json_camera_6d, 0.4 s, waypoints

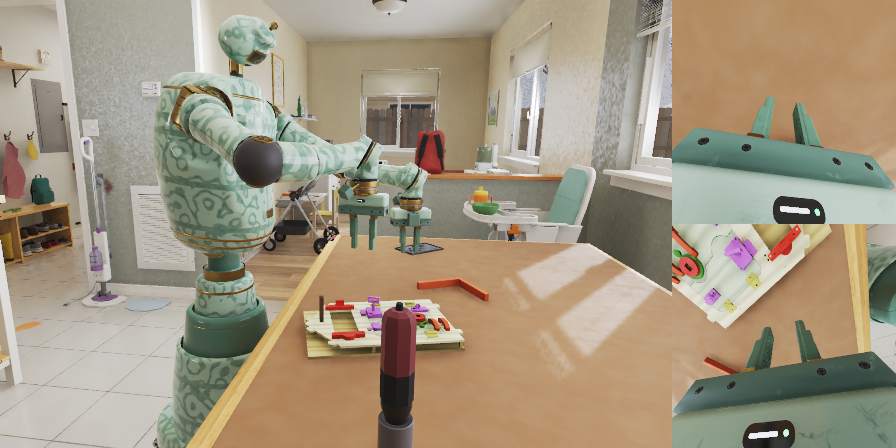R 65 47 1048, -1 98 20, -94 -7 32, 32. L 218 73 1309, 0 98 21, 99 -2 10, 28. Base. Camera 410, 0 -98 -20
{"right": {"position": [0.065, 0.047, 1.048], "rotation": [-0.330, 0.185, -0.926, -0.944, -0.070, 0.322], "gripper": 0.032}, "left": {"position": [0.218, 0.073, 1.309], "rotation": [-0.101, -0.206, 0.973, 0.995, -0.020, 0.099], "gripper": 0.028}, "base": [0.000, 0.000, 0.000]}

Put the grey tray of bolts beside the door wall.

{"right": {"position": [0.065, 0.047, 1.048], "rotation": [-0.329, 0.185, -0.926, -0.944, -0.070, 0.322], "gripper": 0.032}, "left": {"position": [0.228, 0.040, 1.338], "rotation": [-0.004, -0.208, 0.978, 1.000, 0.000, 0.004], "gripper": 0.028}, "base": [0.000, 0.000, 0.000]}
